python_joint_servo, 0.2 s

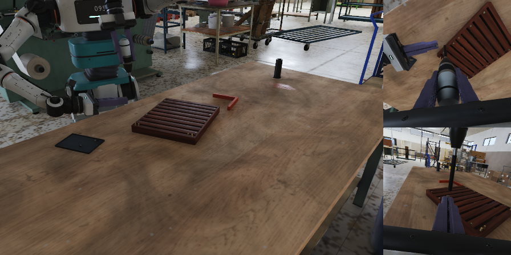R joints 50 45 -83 83 -14 49 -117, 440 -22 100, -1 99 -12, 100 1 1, 2. L joints 106 14 -88 106 -95 95 -89, 445 8 269, 37 4 -93, 0 100 4, 37. Torso joints 345. Base. Camera 1524 -322 559, -77 44 -47, 49 87 0
right.servo_j([0.868, 0.786, -1.441, 1.455, -0.249, 0.857, -2.034])
right.gripper.move(0.002)
left.servo_j([1.850, 0.244, -1.530, 1.856, -1.665, 1.655, -1.552])
left.gripper.move(0.037)
torso.move(0.345)
base.move(0.000, 0.000, 0.000)

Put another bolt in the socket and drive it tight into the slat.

right.servo_j([0.859, 0.764, -1.436, 1.449, -0.246, 0.847, -2.038])
right.gripper.move(0.000)
left.servo_j([1.846, 0.269, -1.502, 1.843, -1.635, 1.647, -1.578])
left.gripper.move(0.000)
